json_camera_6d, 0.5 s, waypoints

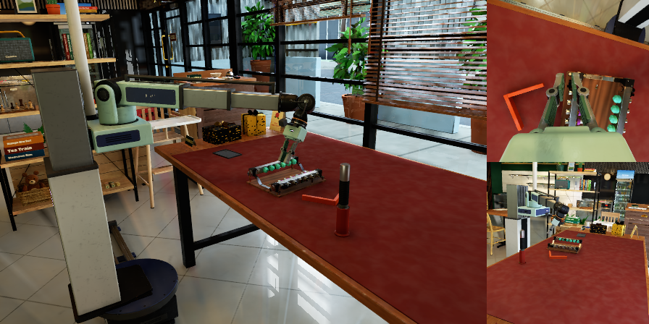R 158 -11 1420, -37 93 1, -71 -29 64, 13. Base. Camera 593, -4 -95 -31
{"arm": {"position": [0.158, -0.011, 1.420], "rotation": [-0.600, -0.228, -0.767, -0.710, -0.289, 0.642], "gripper": 0.013}, "base": [0.000, 0.000, 0.000]}

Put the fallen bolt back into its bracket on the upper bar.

{"arm": {"position": [0.111, 0.047, 1.558], "rotation": [-0.757, -0.503, -0.417, -0.391, -0.162, 0.906], "gripper": 0.013}, "base": [0.000, 0.000, 0.000]}
